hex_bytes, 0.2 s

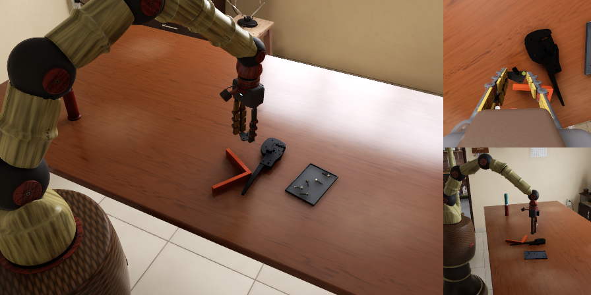R 75 829 1055, -1 100 0, 60 1 -80, 46. Base. Camera 901, 0 65 76, 100 0 0

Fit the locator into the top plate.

95B9C780B7F0810584B0F800800800
